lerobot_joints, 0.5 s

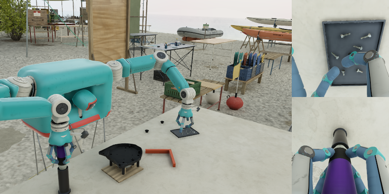R joints 77 79 -70 137 -86 83 -9, 327 -269 146, 0 0 -100, -11 -99 0, 28, tips 0 -22 120, 21 0 119, 0 20 119, -21 0 119. L joints 74 90 -100 95 -80 56 32, 406 527 27, 0 -1 -100, 96 28 0, 10, tips 0 12 112, 96 0 108, 0 -12 111, -96 0 108. Torso joints 381. Base. Camera 1049 -732 675, -57 76 -32, 79 61 5
{"right_j1.pos": 76.6, "right_j2.pos": 78.8, "right_j3.pos": -69.6, "right_j4.pos": 136.8, "right_j5.pos": -86.4, "right_j6.pos": 83.3, "right_j7.pos": -8.7, "right_grip.pos": 22, "right_thumb_x.pos": 0.0, "right_thumb_y.pos": -22.0, "right_thumb_z.pos": 120.2, "right_index_x.pos": 20.6, "right_index_y.pos": 0.0, "right_index_z.pos": 119.3, "right_middle_x.pos": 0.0, "right_middle_y.pos": 19.8, "right_middle_z.pos": 119.2, "right_ring_x.pos": -21.0, "right_ring_y.pos": 0.0, "right_ring_z.pos": 119.5, "left_j1.pos": 74.0, "left_j2.pos": 90.5, "left_j3.pos": -100.3, "left_j4.pos": 95.2, "left_j5.pos": -80.0, "left_j6.pos": 56.5, "left_j7.pos": 32.1, "left_grip.pos": 8, "left_thumb_x.pos": 0.0, "left_thumb_y.pos": 12.2, "left_thumb_z.pos": 111.6, "left_index_x.pos": 95.8, "left_index_y.pos": 0.0, "left_index_z.pos": 108.3, "left_middle_x.pos": 0.0, "left_middle_y.pos": -11.6, "left_middle_z.pos": 110.9, "left_ring_x.pos": -96.0, "left_ring_y.pos": 0.0, "left_ring_z.pos": 108.5, "t1.pos": 380.9, "forward.pos": 0.0, "left.pos": 0.0, "turn_left.pos": 0.0}

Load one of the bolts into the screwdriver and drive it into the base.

{"right_j1.pos": 76.5, "right_j2.pos": 78.8, "right_j3.pos": -69.6, "right_j4.pos": 136.8, "right_j5.pos": -86.4, "right_j6.pos": 83.3, "right_j7.pos": -8.8, "right_grip.pos": 11, "right_thumb_x.pos": 0.0, "right_thumb_y.pos": -0.9, "right_thumb_z.pos": 108.9, "right_index_x.pos": -13.4, "right_index_y.pos": 5.0, "right_index_z.pos": 93.2, "right_middle_x.pos": -1.0, "right_middle_y.pos": -16.2, "right_middle_z.pos": 90.2, "right_ring_x.pos": 14.0, "right_ring_y.pos": 5.0, "right_ring_z.pos": 93.0, "left_j1.pos": 71.1, "left_j2.pos": 89.6, "left_j3.pos": -101.1, "left_j4.pos": 93.4, "left_j5.pos": -79.8, "left_j6.pos": 53.2, "left_j7.pos": 44.2, "left_grip.pos": 8, "left_thumb_x.pos": 0.0, "left_thumb_y.pos": 12.1, "left_thumb_z.pos": 110.9, "left_index_x.pos": 95.9, "left_index_y.pos": 0.0, "left_index_z.pos": 108.2, "left_middle_x.pos": 0.0, "left_middle_y.pos": -11.8, "left_middle_z.pos": 111.1, "left_ring_x.pos": -96.3, "left_ring_y.pos": 0.0, "left_ring_z.pos": 108.3, "t1.pos": 380.9, "forward.pos": 0.0, "left.pos": 0.0, "turn_left.pos": 0.0}
